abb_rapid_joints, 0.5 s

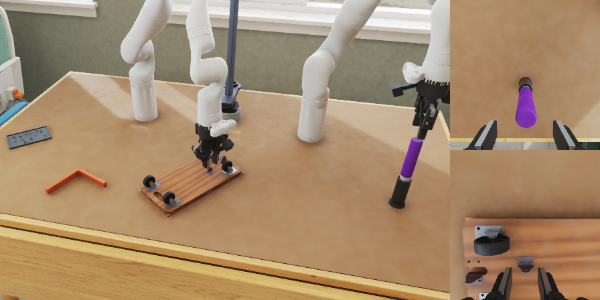R joints 60 40 19 99 -18 44 23, 379 24 67, 0 0 -100, 82 -58 0, 31. L joints -70 23 -43 89 17 74 115, 384 607 279, 0 0 -100, -100 0 0, 65. Camera 1430 303 868, -80 -18 -57, -22 98 0
T_ROB_R: MoveAbsJ [59.9,40.3,19.0,99.3,-18.2,43.5,23.0], vmax, fine, tool0;
T_ROB_R: g_MoveTo 31.0;
T_ROB_L: MoveAbsJ [-70.5,23.4,-43.5,89.5,16.5,73.9,114.7], vmax, fine, tool0;
T_ROB_L: g_MoveTo 64.5;

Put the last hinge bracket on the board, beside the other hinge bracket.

T_ROB_R: MoveAbsJ [59.4,42.1,18.0,100.2,-18.6,40.3,23.9], vmax, fine, tool0;
